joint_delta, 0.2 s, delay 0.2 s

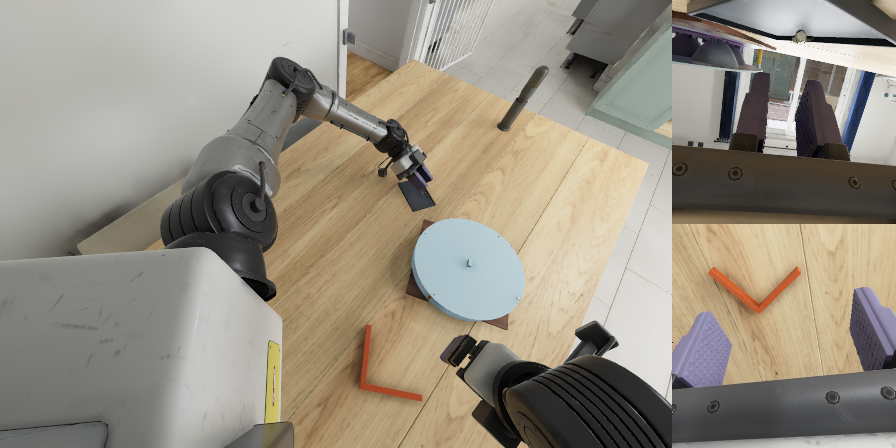R joints 85 14 -77 122 83 -99 67, 362 38 273, 13 11 -98, 64 -77 0, 94. L joints 33 80 -67 78 -10 41 -107, 469 543 55, 61 -61 -51, 70 72 -3, 23. Torso joints 539. Base. Camera 165 66 671, 4 49 -87, 100 -8 0

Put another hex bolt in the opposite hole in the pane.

L486486506474517516459500 B500500500
